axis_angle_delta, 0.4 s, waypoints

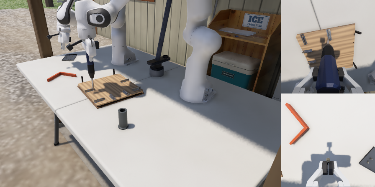R 433 -535 149, 25 14 -96, -14 -97 -18, 2. L 475 -25 221, 0 0 -100, -27 -96 0, 34. Camera 946 966 587, -56 -67 -48, -77 64 0

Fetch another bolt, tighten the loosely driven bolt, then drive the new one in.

right position: 0.9 2.4 3.1; rotation: 0.25 -0.44 0.86 6.1; gripper: 0.0
left position: 0.0 -0.1 -0.4; rotation: -0.84 -0.47 -0.26 0.1; gripper: 0.0
